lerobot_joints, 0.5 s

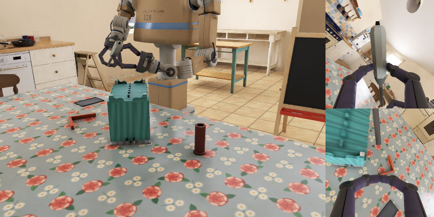R joints 35 -2 -56 102 24 -99 76, 448 -12 256, 54 13 -83, 66 -68 32, 0, tips 0 -7 130, 0 6 130. L joints 13 10 0 78 -40 28 157, 535 159 346, 69 -61 38, -60 -19 78, 23, tips 0 20 145, 0 -19 146. Torso joints 606. Base. Camera 1268 1015 494, -72 -61 -33, -64 77 -1
{"right_j1.pos": 34.5, "right_j2.pos": -2.3, "right_j3.pos": -56.3, "right_j4.pos": 102.2, "right_j5.pos": 23.8, "right_j6.pos": -99.3, "right_j7.pos": 76.3, "right_grip.pos": 0, "right_thumb_x.pos": 0.0, "right_thumb_y.pos": -6.8, "right_thumb_z.pos": 129.5, "right_index_x.pos": 0.0, "right_index_y.pos": 5.6, "right_index_z.pos": 130.0, "left_j1.pos": 13.5, "left_j2.pos": 10.3, "left_j3.pos": -0.1, "left_j4.pos": 78.4, "left_j5.pos": -39.7, "left_j6.pos": 27.8, "left_j7.pos": 157.2, "left_grip.pos": 18, "left_thumb_x.pos": 0.0, "left_thumb_y.pos": 20.3, "left_thumb_z.pos": 145.1, "left_index_x.pos": 0.0, "left_index_y.pos": -19.5, "left_index_z.pos": 146.0, "t1.pos": 605.8, "forward.pos": 0.0, "left.pos": 0.0, "turn_left.pos": 0.0}

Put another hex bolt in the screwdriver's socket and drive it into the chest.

{"right_j1.pos": 35.7, "right_j2.pos": -5.9, "right_j3.pos": -54.7, "right_j4.pos": 98.5, "right_j5.pos": 21.4, "right_j6.pos": -98.7, "right_j7.pos": 71.6, "right_grip.pos": 0, "right_thumb_x.pos": 0.0, "right_thumb_y.pos": -3.2, "right_thumb_z.pos": 127.6, "right_index_x.pos": 0.0, "right_index_y.pos": -2.2, "right_index_z.pos": 124.3, "left_j1.pos": 14.3, "left_j2.pos": 9.9, "left_j3.pos": -1.7, "left_j4.pos": 74.3, "left_j5.pos": -42.0, "left_j6.pos": 32.2, "left_j7.pos": 157.9, "left_grip.pos": 7, "left_thumb_x.pos": 0.0, "left_thumb_y.pos": -6.4, "left_thumb_z.pos": 132.3, "left_index_x.pos": 0.0, "left_index_y.pos": 18.5, "left_index_z.pos": 125.3, "t1.pos": 605.8, "forward.pos": 0.0, "left.pos": 0.0, "turn_left.pos": 0.0}
